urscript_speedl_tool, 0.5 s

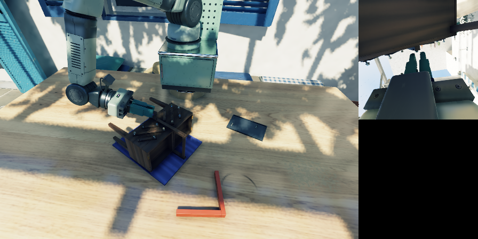R -94 354 443, 96 25 -13, 13 0 99, 10. Camera 502, 1 66 75, 100 -1 0

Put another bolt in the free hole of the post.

speedl(in_tool([-0.062, 0.025, 0.042, -0.20, 0.25, -0.04]), a=5)
rq_move(217)
